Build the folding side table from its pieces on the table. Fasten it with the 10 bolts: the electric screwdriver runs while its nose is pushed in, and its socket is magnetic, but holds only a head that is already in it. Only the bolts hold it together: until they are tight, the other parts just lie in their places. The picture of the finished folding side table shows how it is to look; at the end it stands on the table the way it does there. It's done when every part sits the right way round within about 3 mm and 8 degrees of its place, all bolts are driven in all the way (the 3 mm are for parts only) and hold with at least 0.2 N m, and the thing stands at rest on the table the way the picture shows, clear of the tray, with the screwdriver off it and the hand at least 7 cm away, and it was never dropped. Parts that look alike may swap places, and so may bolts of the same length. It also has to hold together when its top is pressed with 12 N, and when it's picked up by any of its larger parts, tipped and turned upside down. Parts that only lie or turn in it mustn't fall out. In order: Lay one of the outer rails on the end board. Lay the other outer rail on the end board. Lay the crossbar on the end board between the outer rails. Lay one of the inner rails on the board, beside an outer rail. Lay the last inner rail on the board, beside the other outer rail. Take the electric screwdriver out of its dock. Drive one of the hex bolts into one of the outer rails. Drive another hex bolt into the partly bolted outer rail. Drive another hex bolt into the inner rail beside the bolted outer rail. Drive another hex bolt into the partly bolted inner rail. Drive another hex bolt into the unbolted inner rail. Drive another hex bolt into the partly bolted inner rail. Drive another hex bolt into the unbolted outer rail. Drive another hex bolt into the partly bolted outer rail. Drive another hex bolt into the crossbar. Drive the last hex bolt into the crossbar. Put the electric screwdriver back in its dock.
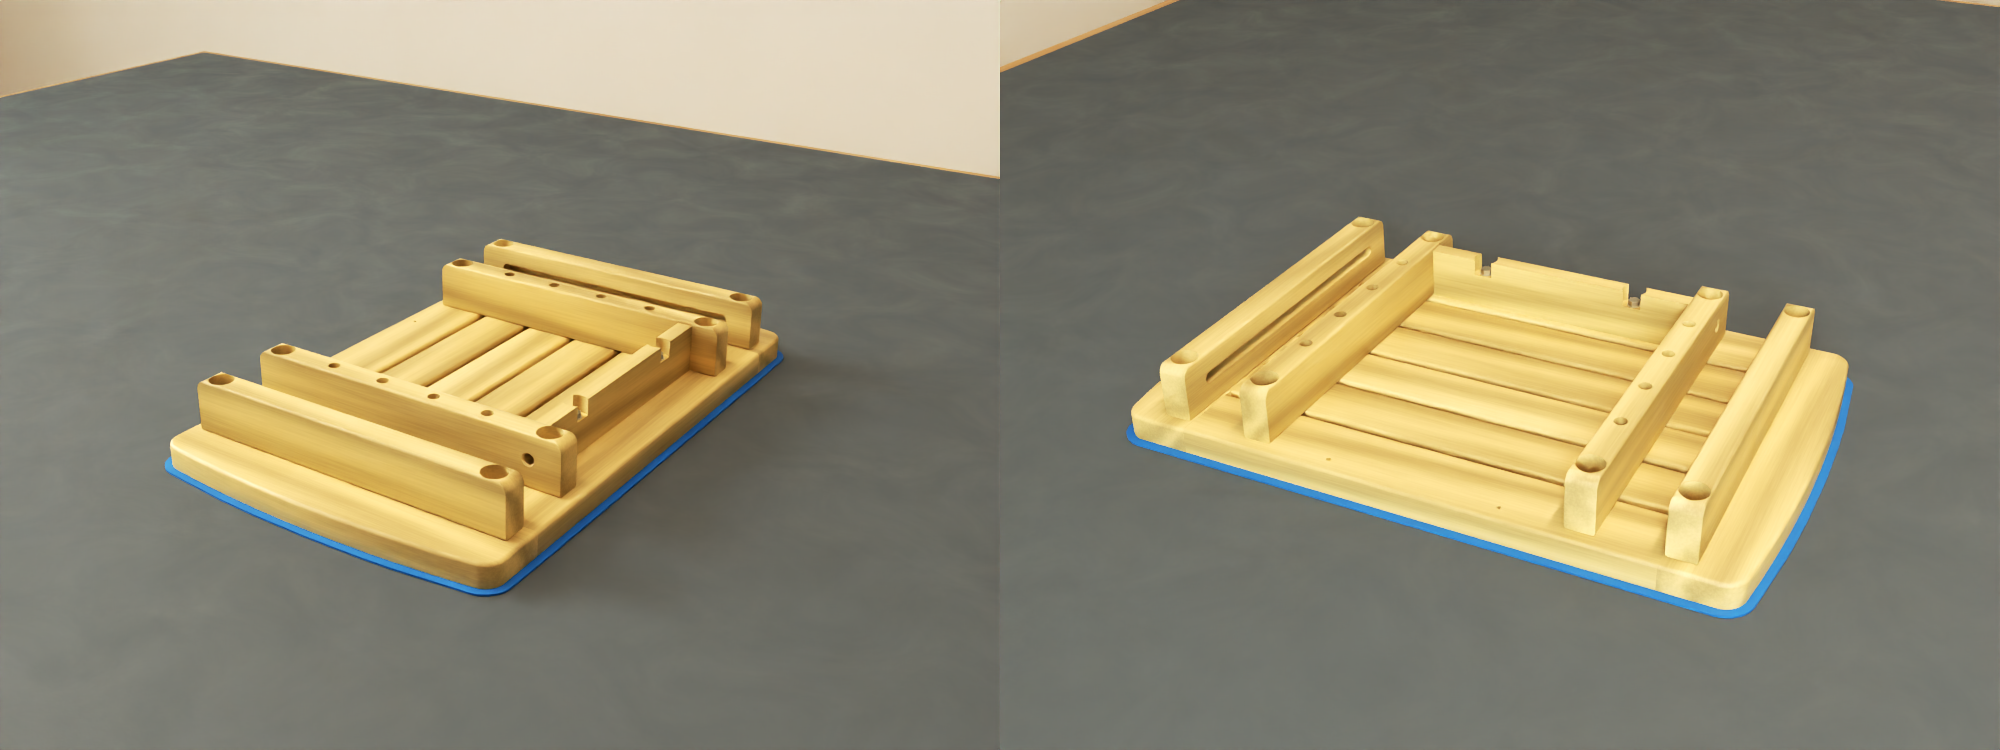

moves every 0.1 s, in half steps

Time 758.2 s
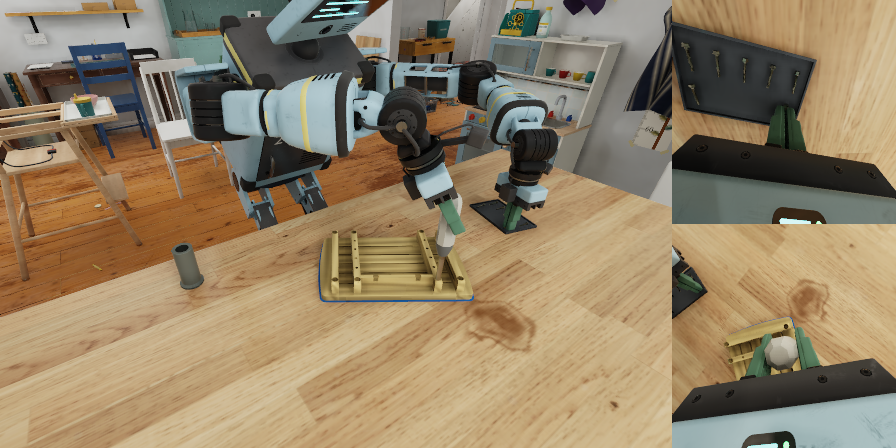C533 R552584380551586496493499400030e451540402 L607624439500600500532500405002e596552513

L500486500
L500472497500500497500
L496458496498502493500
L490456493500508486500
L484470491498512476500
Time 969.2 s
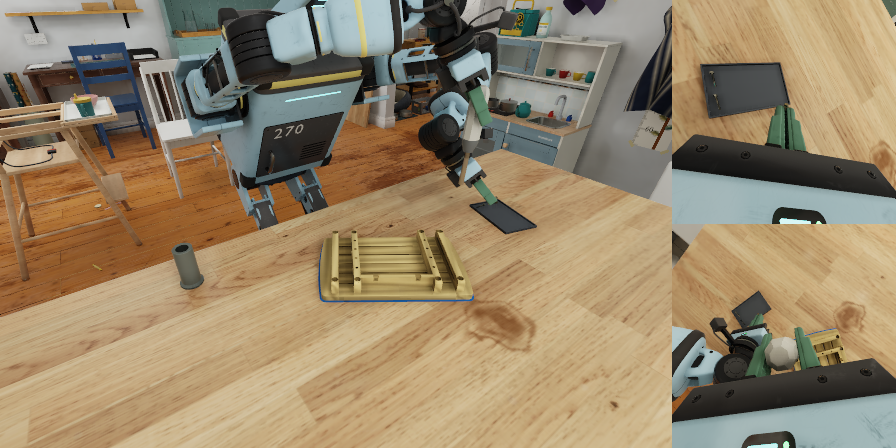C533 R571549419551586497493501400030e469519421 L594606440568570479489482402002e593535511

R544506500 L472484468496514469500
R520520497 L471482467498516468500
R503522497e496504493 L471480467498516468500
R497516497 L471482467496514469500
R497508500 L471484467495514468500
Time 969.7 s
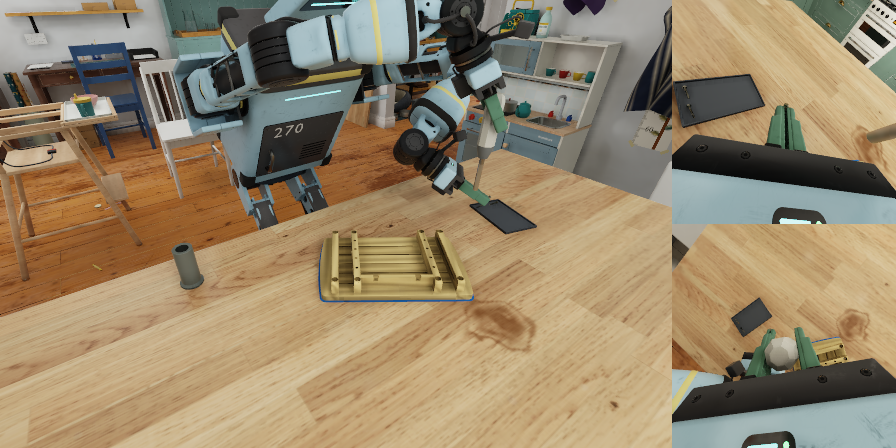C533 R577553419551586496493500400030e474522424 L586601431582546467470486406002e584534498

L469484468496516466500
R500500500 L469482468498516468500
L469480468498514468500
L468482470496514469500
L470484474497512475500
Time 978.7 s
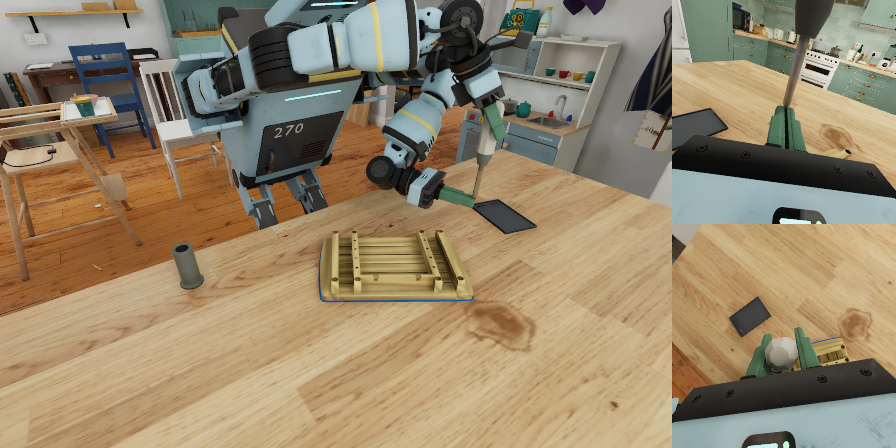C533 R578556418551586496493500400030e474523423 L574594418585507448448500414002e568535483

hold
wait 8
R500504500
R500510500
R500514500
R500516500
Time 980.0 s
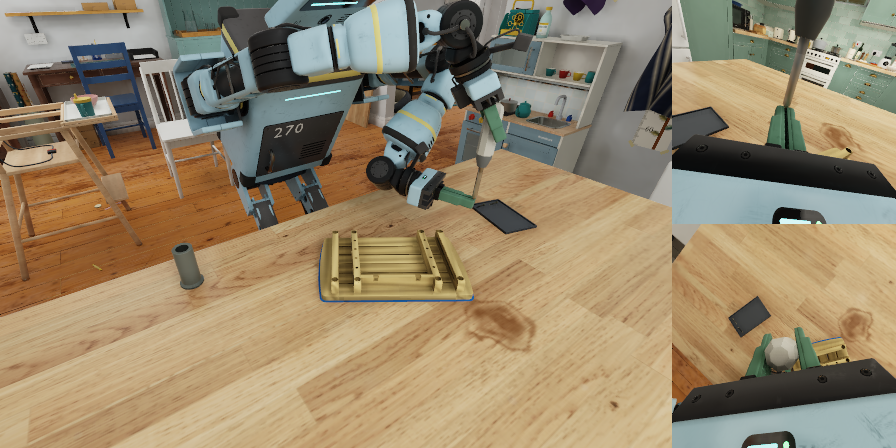C533 R578558418551586496493500400030e474524423 L574595418585508449448500414002e568536483

R500514500
R500510500500500500500
R499502501
R499494501
R499494501
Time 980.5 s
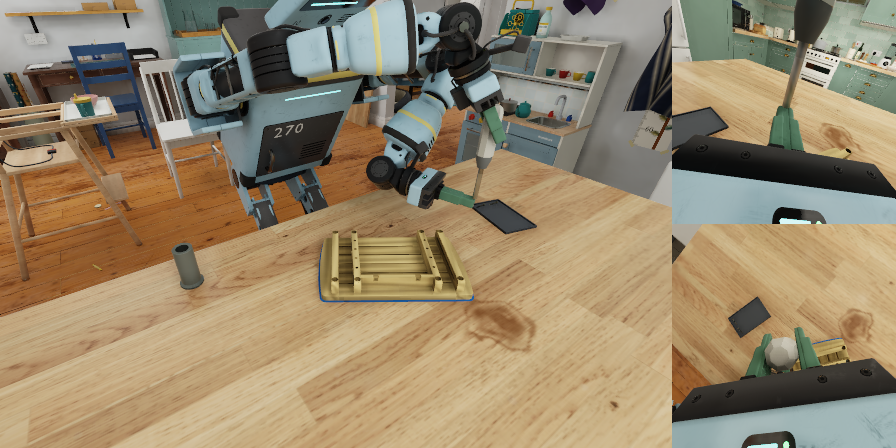C533 R578558418552586496493500400030e473524422 L574594418585508448448500414000e568535483

R499498501
hold
R500500500
hold
hold
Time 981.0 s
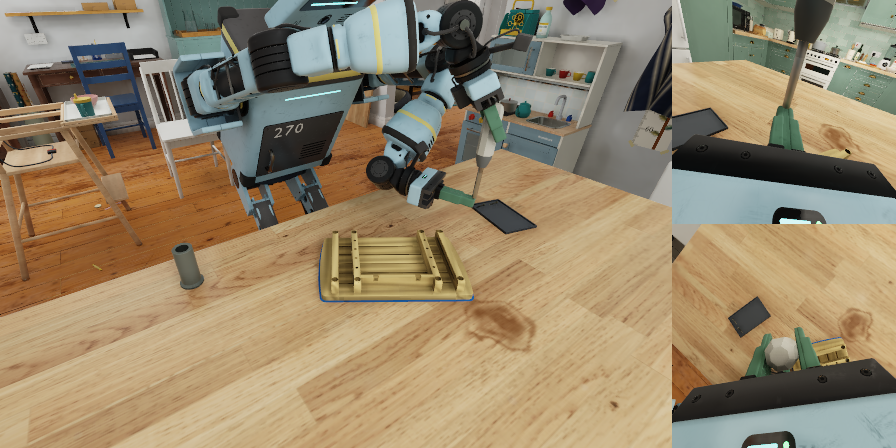C533 R578557418551586496493500400030e474524423 L574594418585508449448500414000e568535483

hold
hold
L500498500499502499500
hold
hold
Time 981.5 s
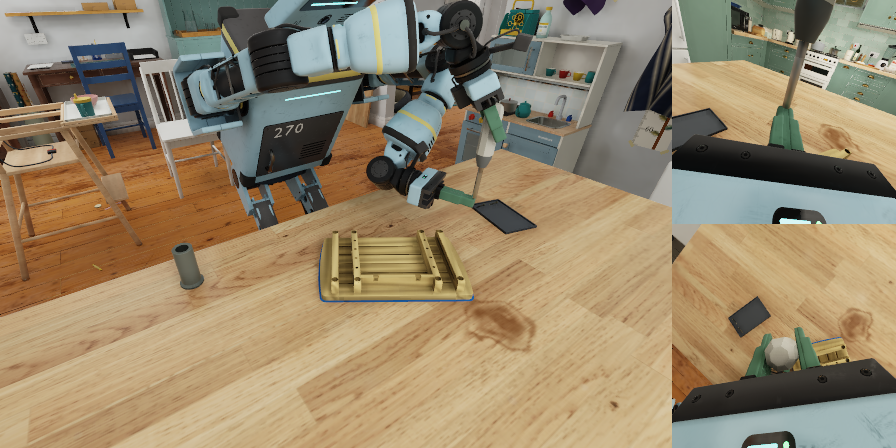C533 R578557418551586496493500400030e474524423 L574594418585507448448500415000e568535483

hold
hold
hold
hold
hold
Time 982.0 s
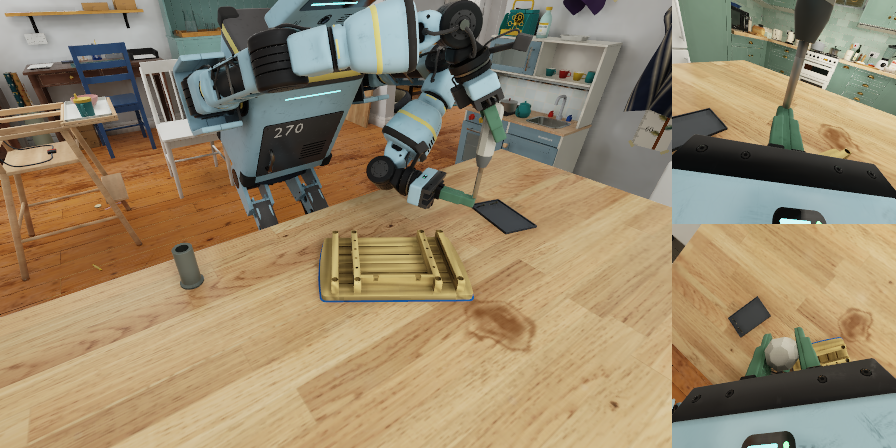C533 R578557418551586496493500400030e474524423 L574594418585507448448500415000e568535483

hold
hold
hold
hold
hold
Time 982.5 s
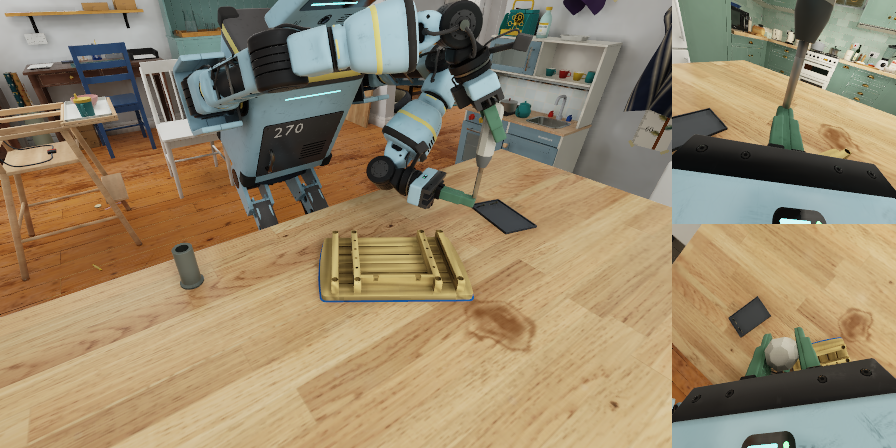C533 R578557418551586496493500400030e474524423 L574594418585507448448500415000e568535483

hold
hold
hold
hold
hold
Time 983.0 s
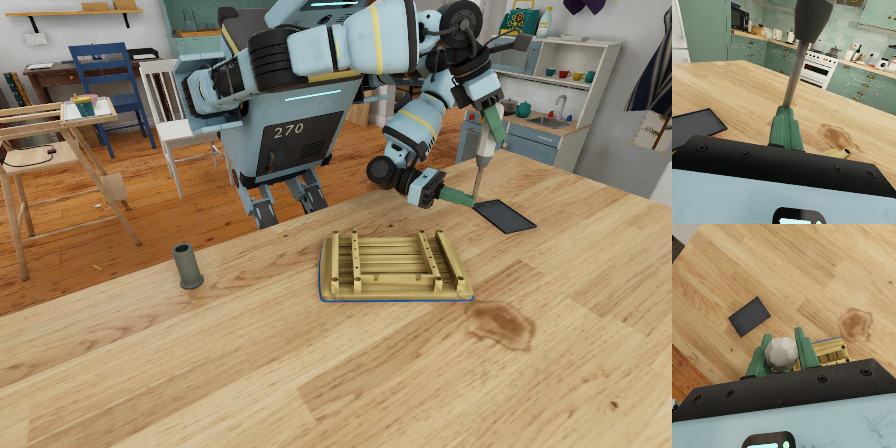C533 R578557418551586496493500400030e474524423 L574594418585507448448500415000e568535483

hold
hold
hold
hold
hold
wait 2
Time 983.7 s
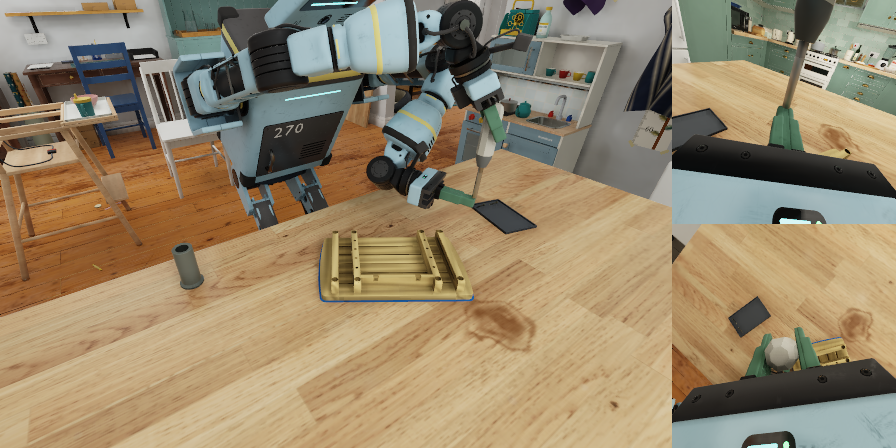C533 R578557418551586496493500400030e474524423 L574594418585507448448500415000e568535483

hold
hold
hold
hold
hold
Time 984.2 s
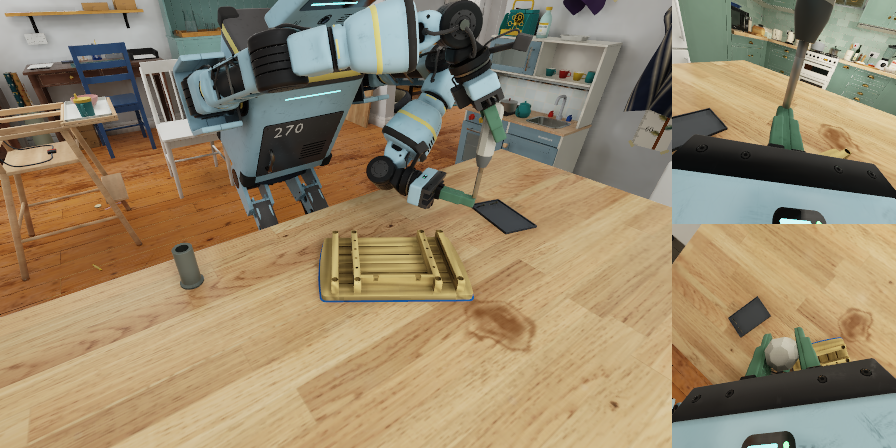C533 R578557418551586496493500400030e474524423 L574594418585507448448500415000e568535483

hold
hold
hold
hold
hold
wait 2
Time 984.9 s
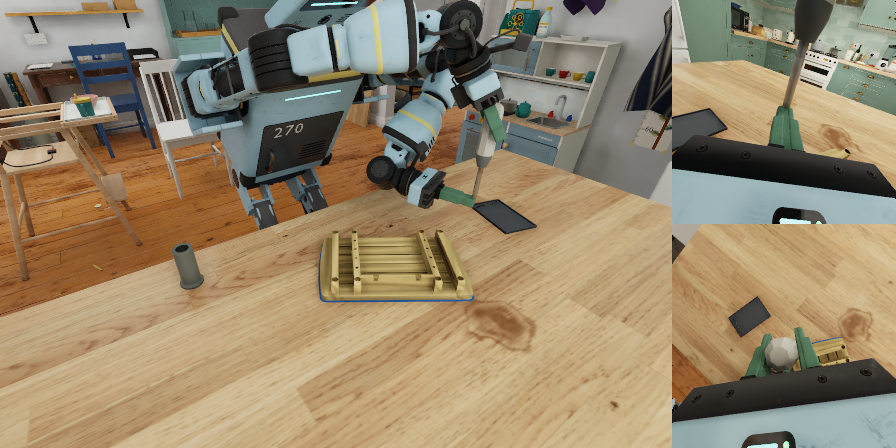C533 R578557418551586496493500400030e474524423 L574594418585507448448500415000e568535483

hold
hold
hold
hold
hold
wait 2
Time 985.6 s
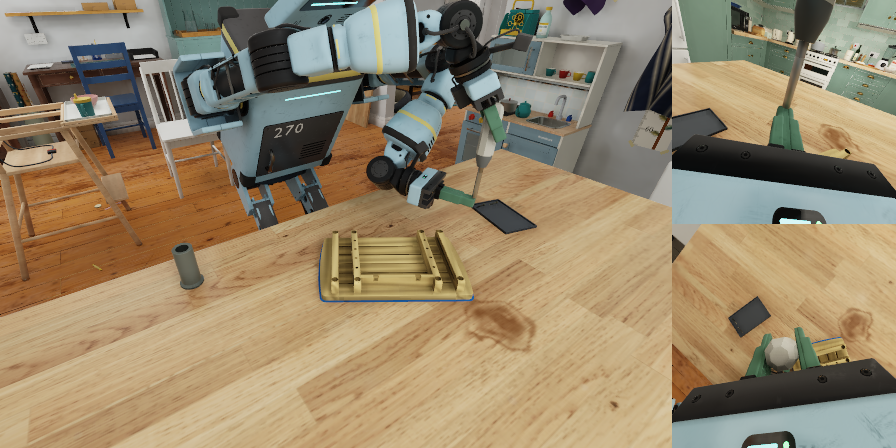C533 R578557418551586496493500400030e474524423 L574594418585507448448500415000e568535483

L500500500500500500514
R500498500 L500500500500500500510
hold
R500494500
L499500501
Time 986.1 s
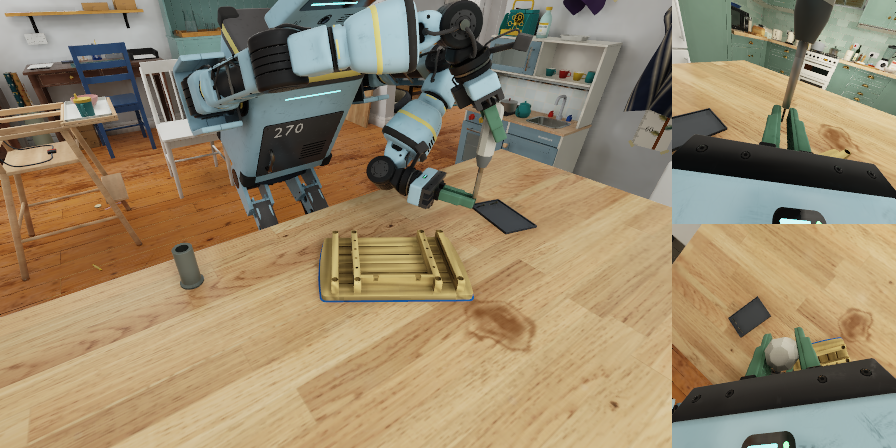C533 R578557418551586496493500400030e474524423 L574594418585507448448500415010e568535483

R499496501 L492500506
L483498512
L474498522502498504500
L471502533502496510500e491488497
L491506538502490518500e500478506
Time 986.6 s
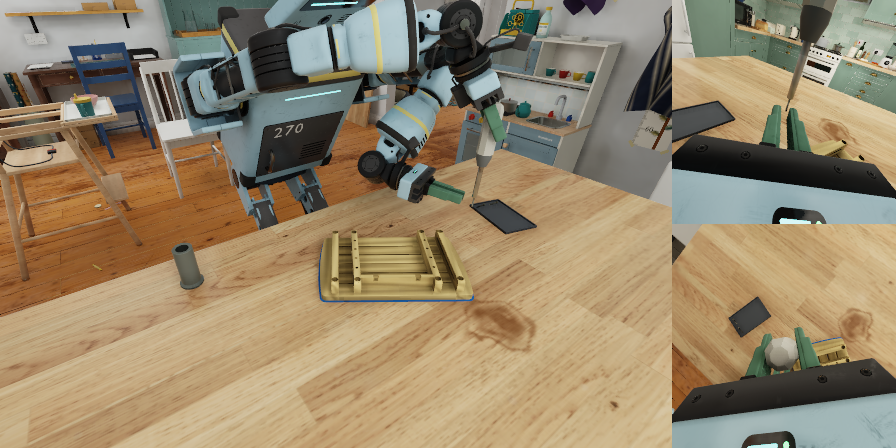C533 R578557418551586496493500400030e474524423 L568594424586512450450498414010e567534483

L518512536502486527500
R491500495 L533516534504484531500
R481504491 L538520536505486532500
R463502481 L535518536504486534500
R446504473e445492459 L532516536502484532500
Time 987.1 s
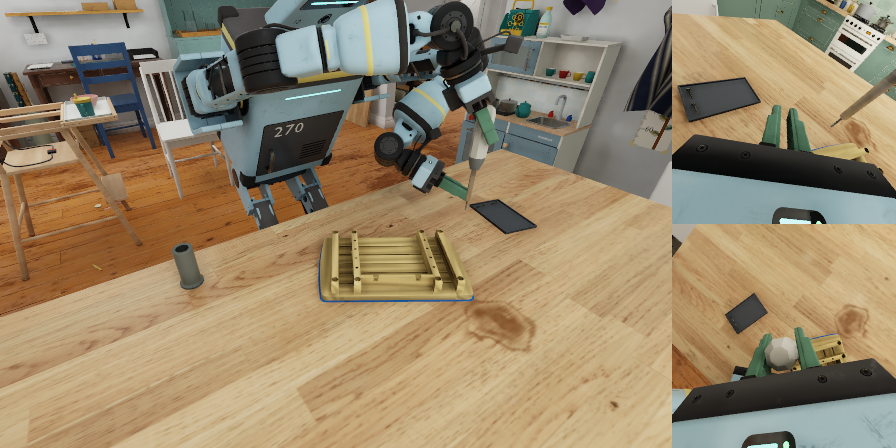C533 R572558415551586496493500400030e469524419 L577599434584540463465488407010e578531492

R431506462 L531516535504484531500
R423510460 L532516533505486532500
R415510458e414500451 L533514532504486534500
R413512458 L532516533502486532500
R413512456 L531516535504484531500
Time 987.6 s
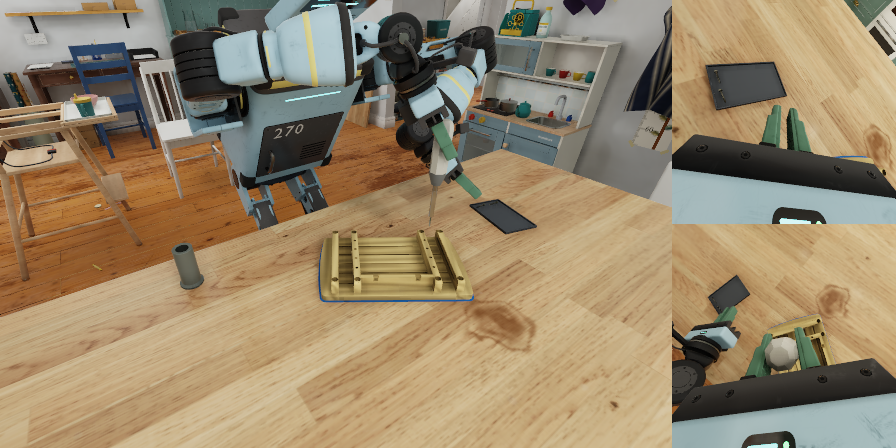C533 R550561404552586496493500400030e447524405 L586603443572565476483482403010e590532507

R412512453e414510468 L531514535505484532500
R411514454 L532514533504486534500
R413514456 L529512533502486532500
R414512457e415514485 L529514533504484531500
R413510456 L529514533505484532500
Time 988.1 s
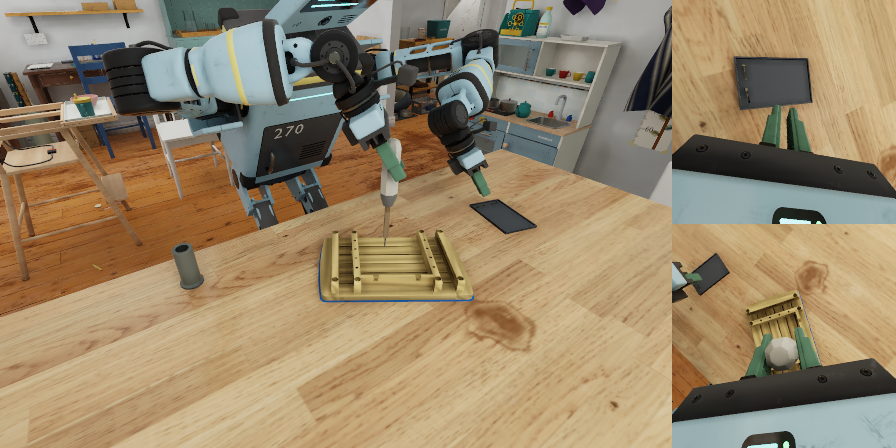C533 R525565391552586496493500400030e423528398 L594607453551585488503484401010e598534523

R414510457 L531512532505486532500
R417512457e422518498 L531510532502486532500
R421516458500500500500 L529512533502486532500
R428522462 L529514533504486531500
R453530474 L529514533505484532500
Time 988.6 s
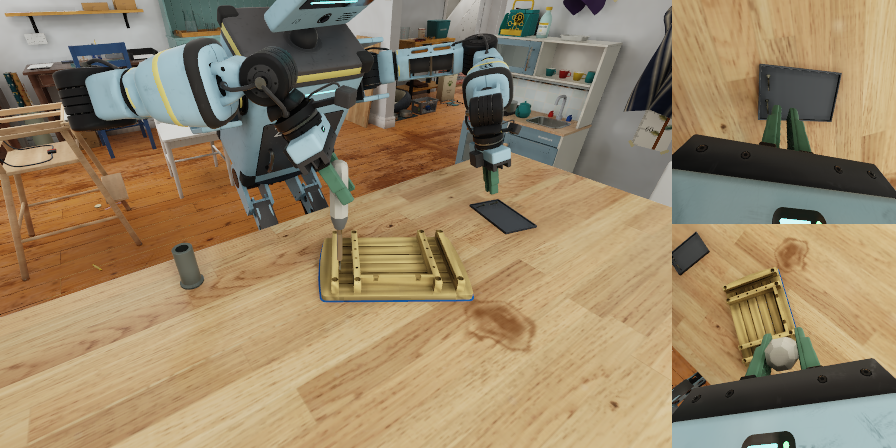C533 R504570380552585496493500400030e402534398 L602611462523597496521491403010e602538537

R481526488 L528510532505484532500
R497522497 L526518530504486531500
R500514500 L525526526502488527500
R500508500 L515530517500492517500
L503534506502498507500
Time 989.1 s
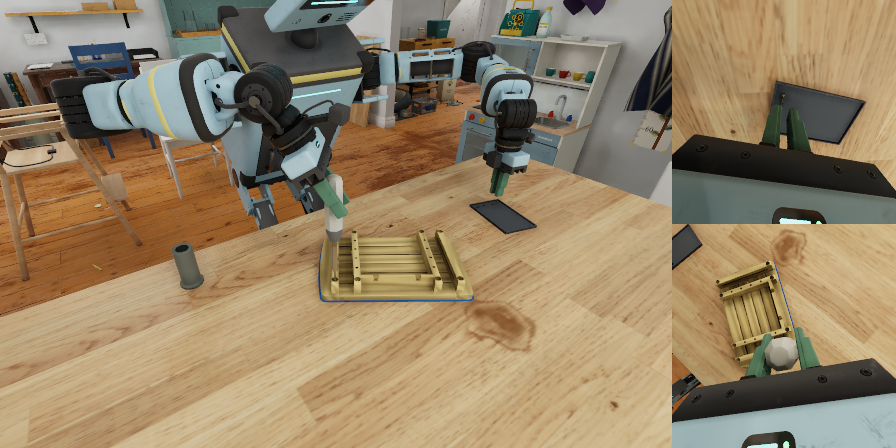C533 R503575379552586496493500400030e400537398 L608617468500600500532499405010e603543543

L501528501501500501500
L500518500
R499496501 L500510500
hold
hold
hold
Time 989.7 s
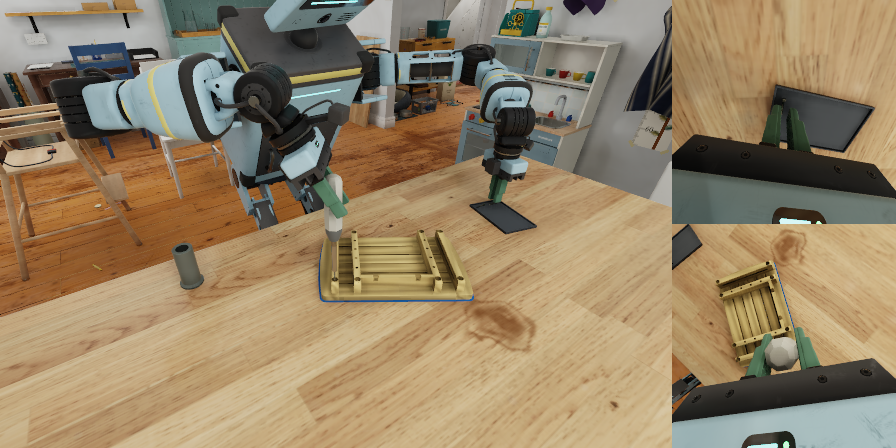C533 R503575379552586496493500400030e400537398 L608621468500600500532500405010e603545542

hold
hold
hold
hold
hold
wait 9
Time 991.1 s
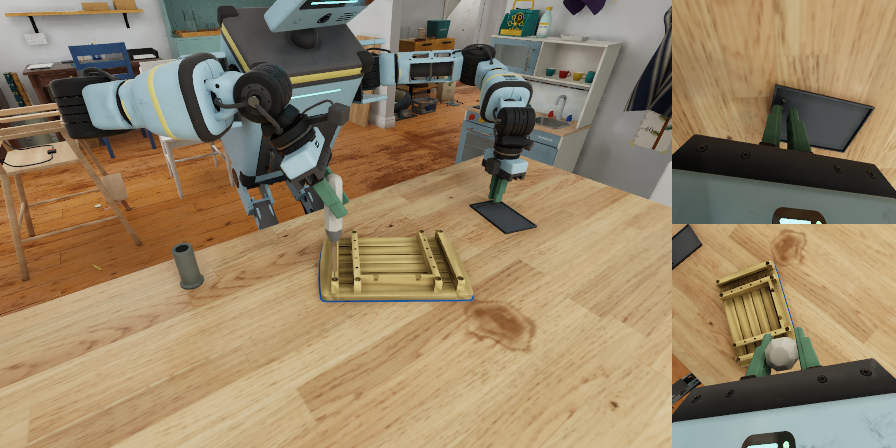C533 R503575379552586496493500400030e400537398 L608620468500600500532500405010e603545542

hold
hold
hold
hold
hold
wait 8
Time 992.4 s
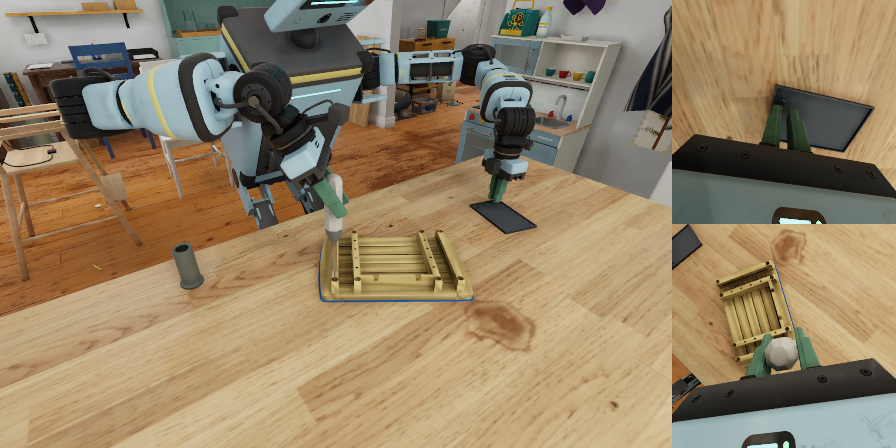C533 R503575379552586496493500400030e400537398 L608620468500600500532500405010e603545542

hold
hold
hold
hold
hold
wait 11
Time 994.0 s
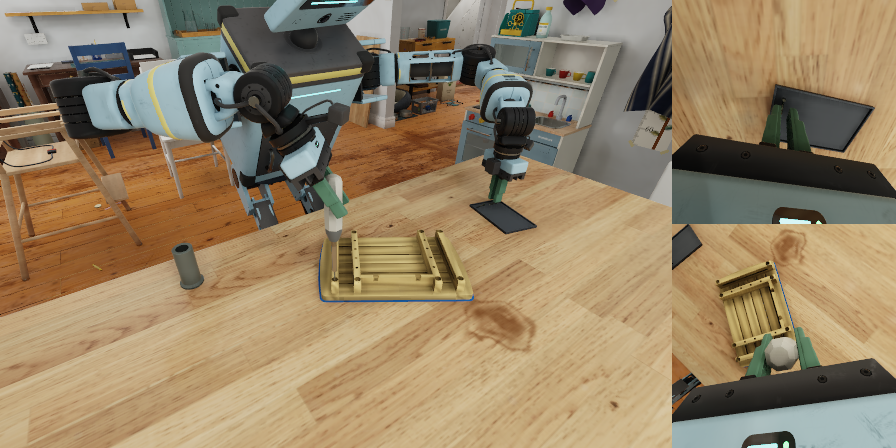C533 R503575379552586496493500400030e400537398 L608620468500600500532500405010e603545542

R501500501
R501502501
R500504503
R499504501
R499504499
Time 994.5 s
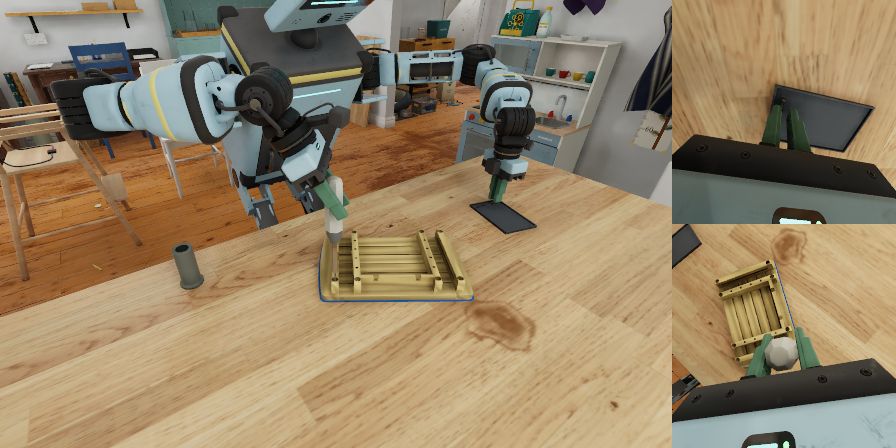C533 R503576379552586496493500400030e400537398 L608620468500600500532500405010e603545542

R500504500
R500504500
R499506501
R499506501
R500504500
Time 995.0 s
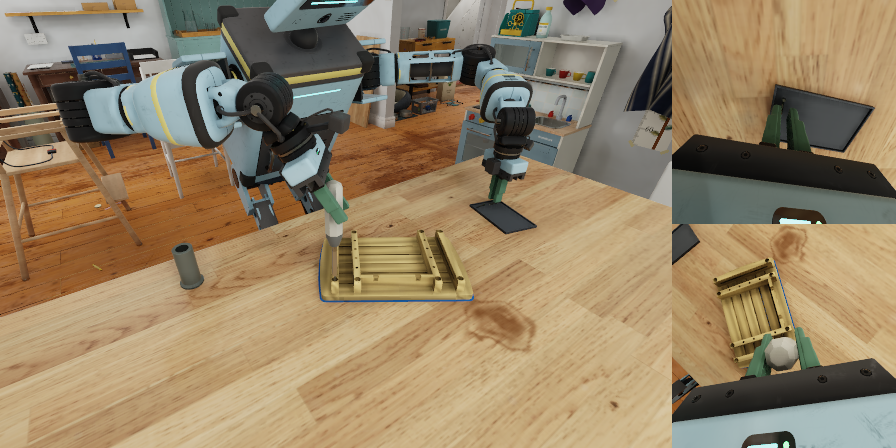C533 R503578379552586496493500400030e400538398 L608620468500600500532500405010e603545542

R500502500
R500502500
R500502500
R500502500
hold
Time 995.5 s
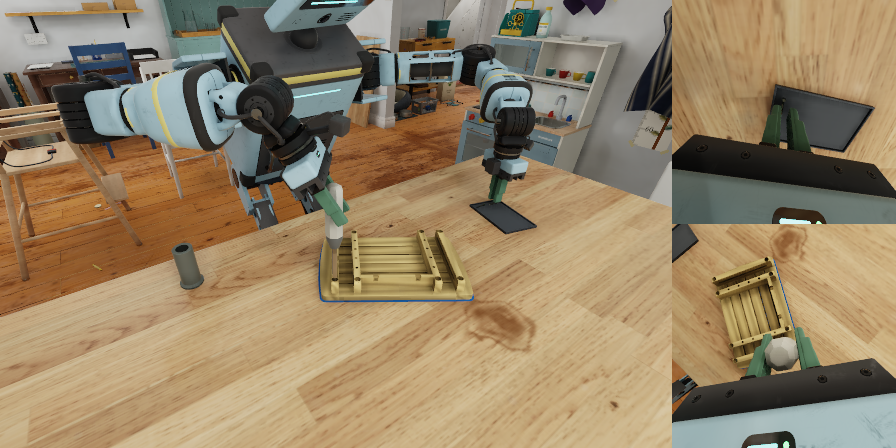C533 R503579379551586496493500400030e400538397 L608620468500600500532500405010e603545542

R499500501
R499502501
R500504500
R500504500
R500504500
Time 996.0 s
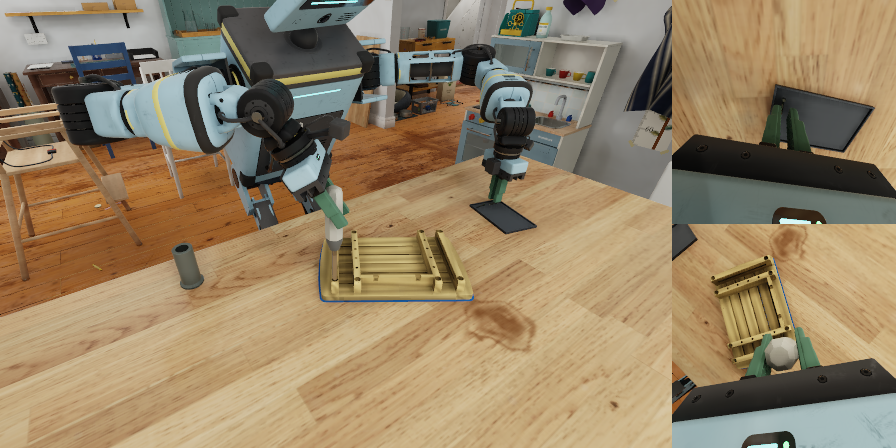C533 R503580379551586496493500400030e399539397 L608620468500600500532500405010e603545542

hold
hold
hold
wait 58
L500502500
R500500500 L501504501
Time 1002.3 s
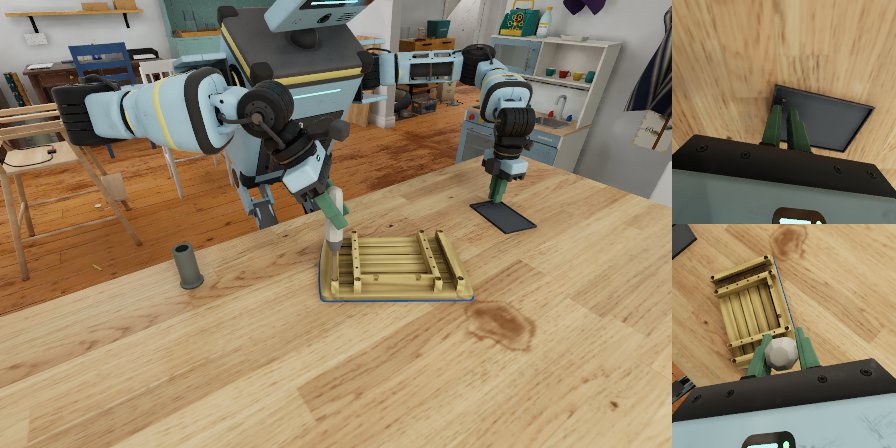C533 R503581379551586496493500400030e399539397 L608621468500600500532500405010e603545542

R500502500 L501508501
R500504500 L500510503
R500504500 L499510501
R500504500 L500512500
R500506503 L501512499
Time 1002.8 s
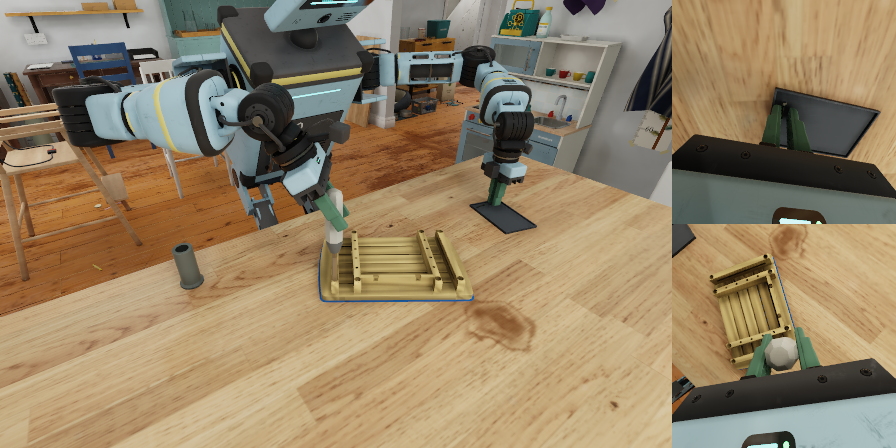C533 R503582379551586496493500400030e399540397 L608623468500600500532500405010e604546542

R501508501 L501510499
R500512500
hold
L500502500
hold
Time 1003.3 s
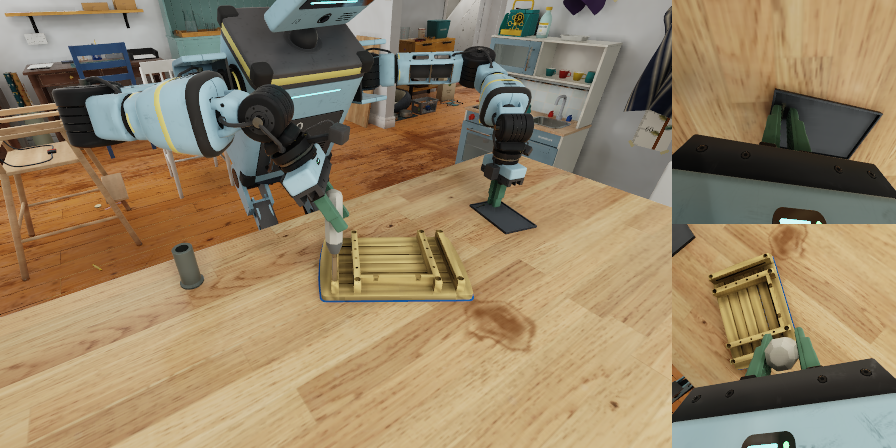C533 R503582379552586496493499400030e399540397 L608624468500600500532500405010e604547542

R500510500
hold
hold
R501510501
R500512500
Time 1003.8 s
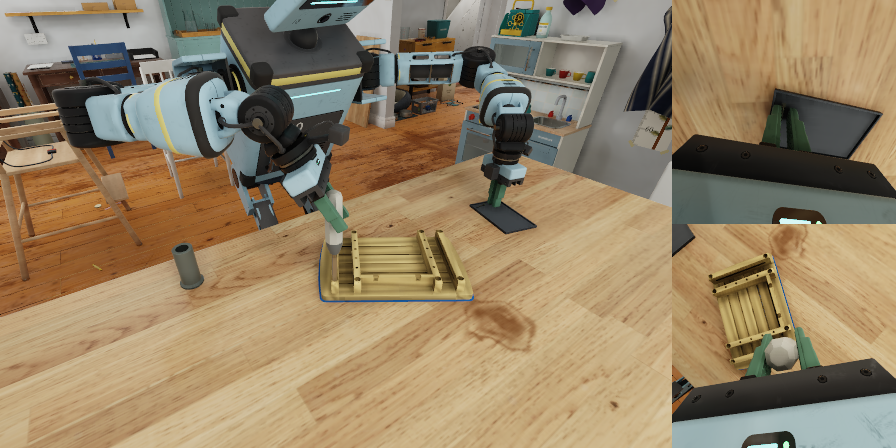C533 R503582379552586496493499400030e399540397 L608624468500600500532500405010e604547542

hold
hold
hold
hold
R503512500
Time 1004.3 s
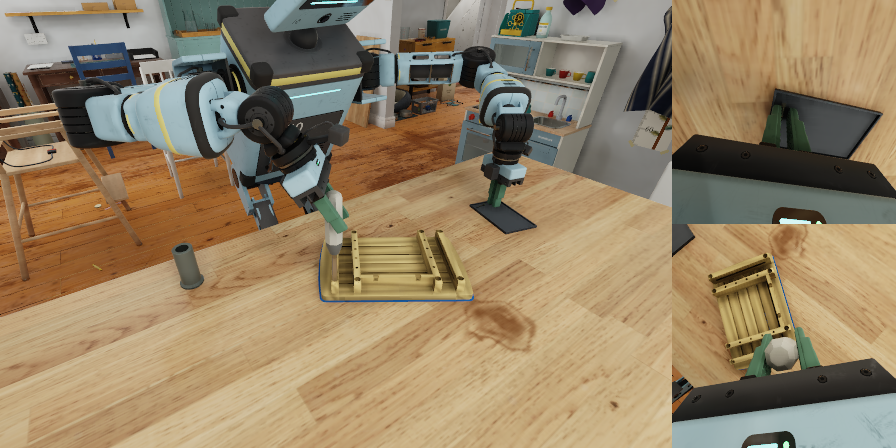C533 R503583379552585496493499400030e399540397 L608624468500600500532500405010e604547542

hold
R500510500
hold
R500512500
R500512500
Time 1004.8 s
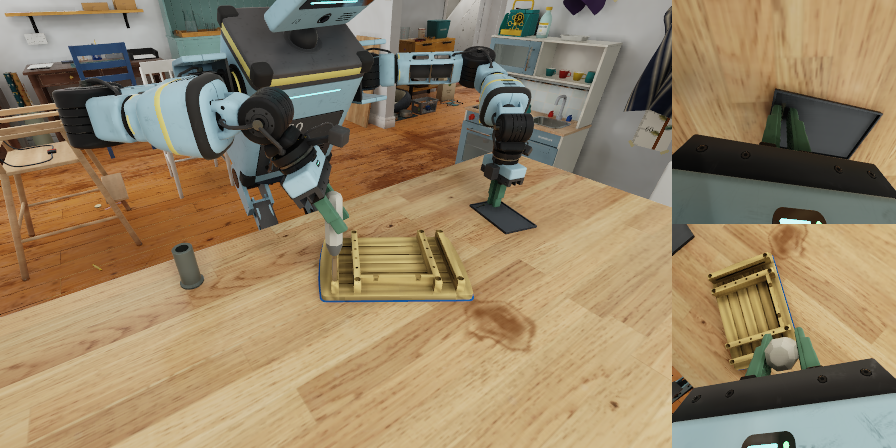C533 R503583379552586496493500400030e399540397 L608624468500600500532500405010e604547542

hold
R500512500
hold
hold
hold
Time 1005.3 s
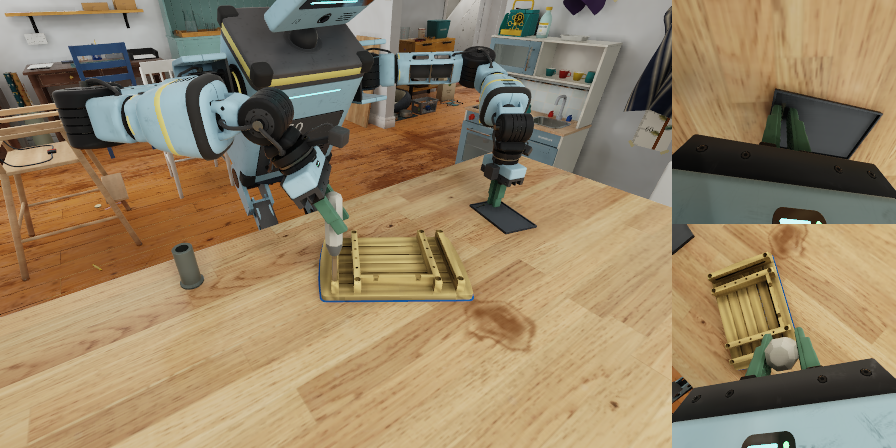C533 R503583379552585496493499400030e399540397 L608624468500600500532500405010e604547542

hold
R501512501
hold
hold
R500512500
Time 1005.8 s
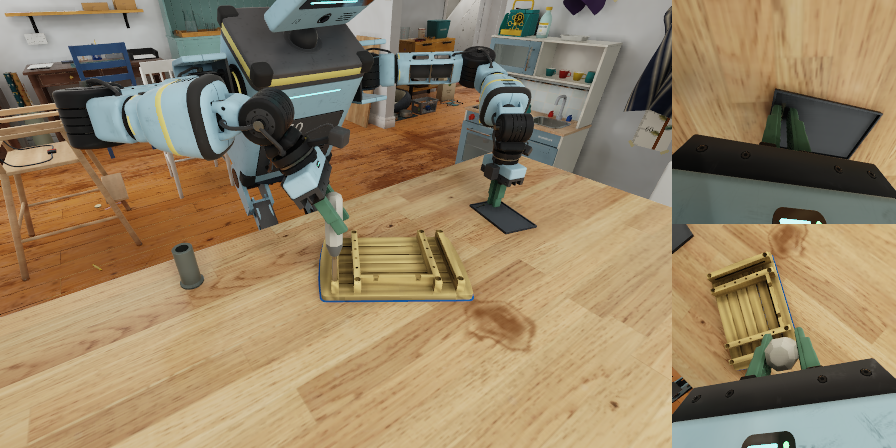C533 R503583379552586496493499400030e399540397 L608624468500600500532500405010e604547542

hold
hold
hold
hold
R500512500
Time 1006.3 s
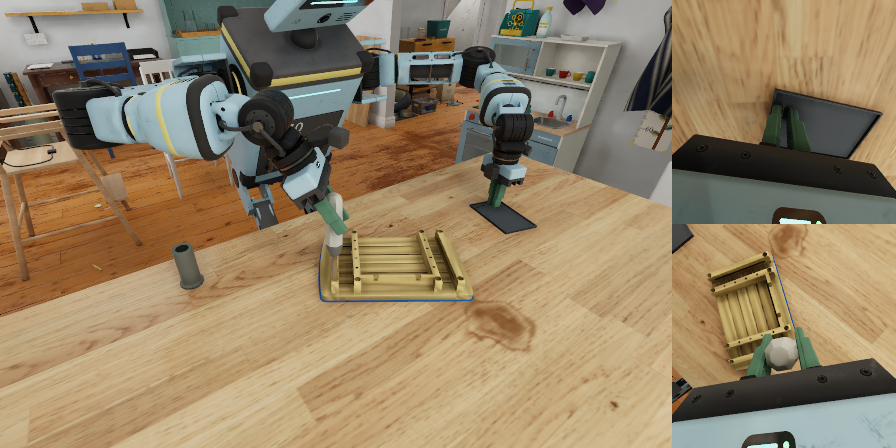C533 R503584379552585496493499400030e399541397 L608624468500600500532500405010e604547542

hold
R500512500
hold
hold
R500512500
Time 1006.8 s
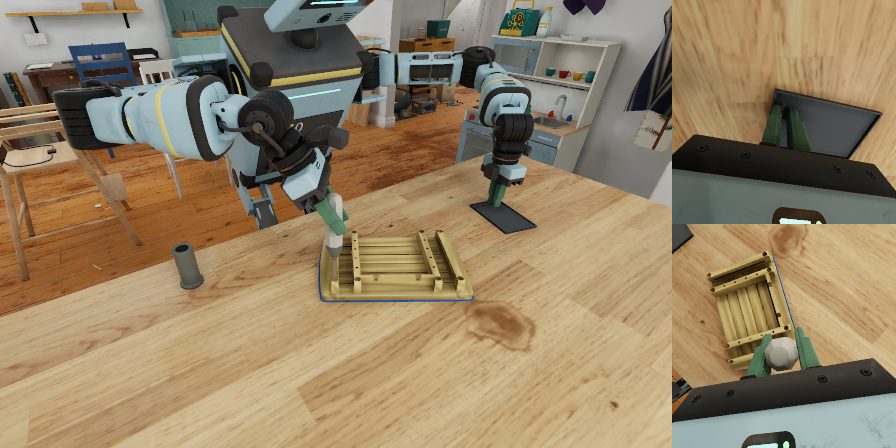C533 R503584379552585496493499400030e399541397 L608624468500600500532500405010e604547542

hold
hold
R501512501
hold
hold
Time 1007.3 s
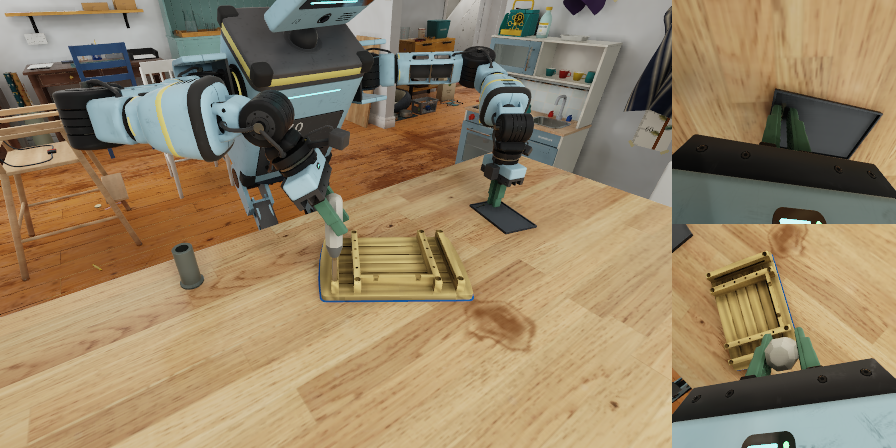C533 R503584379552586496493499400030e399541397 L608624468500600500532500405010e604547542

hold
R500510500
R500510500501500499500
hold
hold
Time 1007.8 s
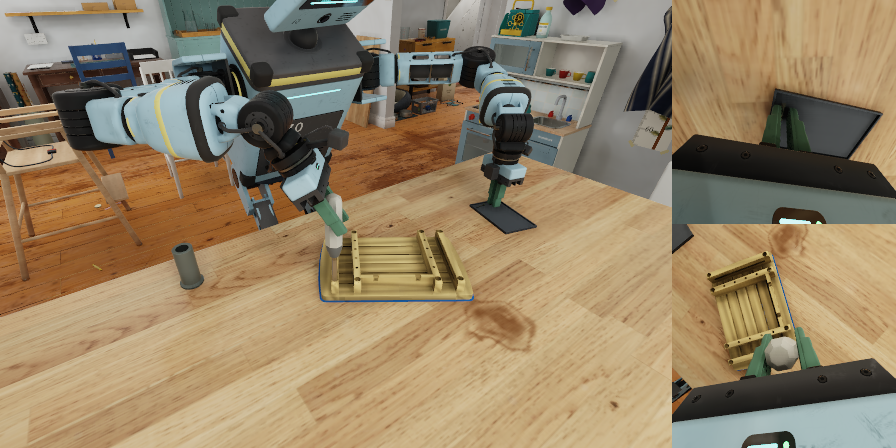C533 R503584379552585496493499400030e399541397 L608624468500600500532500405010e604547542

hold
hold
hold
hold
hold
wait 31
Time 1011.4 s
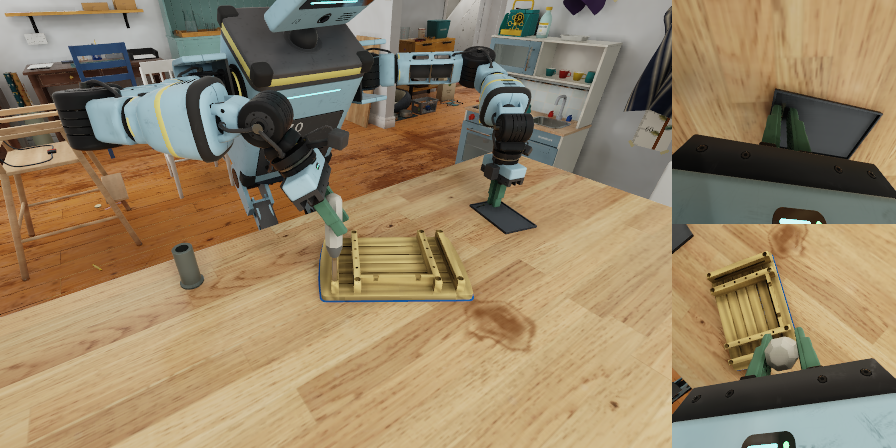C533 R503584379552585496493499400030e399541397 L608624468500600500532500405010e604547542

L500502500500500500490
R501508501
R503504500 L501502499
R500494500
R500484500
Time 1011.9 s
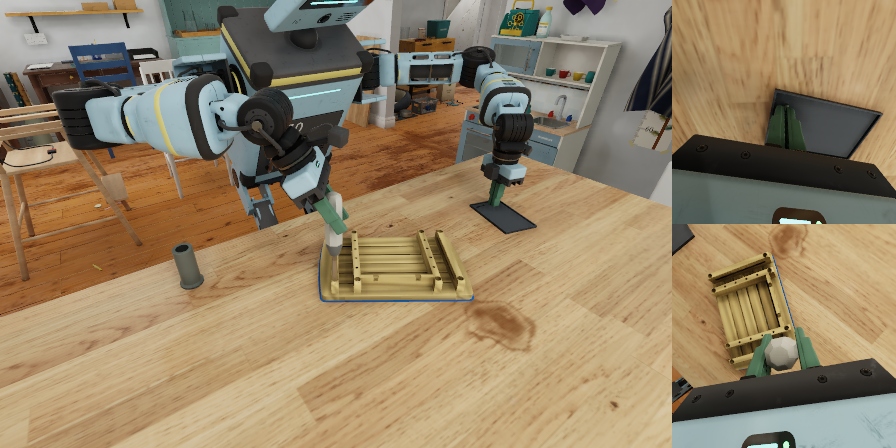C533 R503583379552585496493500400030e399541397 L608624468500600500532500405002e604547542

R513474507e511482500 L500496500
R534458519 L501484501
R560456532 L500470497500500497500
R573460536 L496458493500504492500
R580458540e576468501 L488458481497508483500
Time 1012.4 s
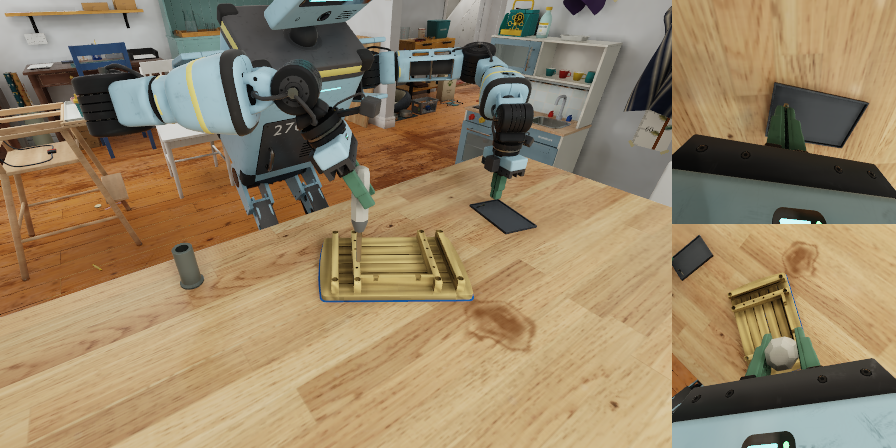C533 R517573386552585496493500400030e410535396 L608617467505600499530498405002e603543542

R579462542 L481472471497512475500e497482480
R580462543 L478484468498514468500
R582458542 L479484464495514468500
R579468542 L478492468496514469500
R579462542 L476484464496516469500
